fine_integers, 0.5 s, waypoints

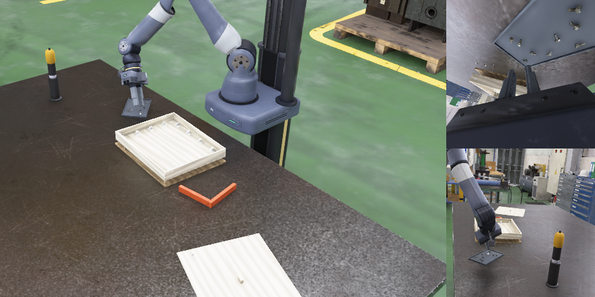R 410 -203 48, 24 56 -80, -89 -20 -41, 20. Base. Camera 1514 1369 1062, -60 -59 -54, -73 68 5
41044,-20278,4798,-20379,14463,1769,2010,0,0,0

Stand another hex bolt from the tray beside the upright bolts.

37767,-22759,4426,-14284,17950,4962,2010,-3,17,0
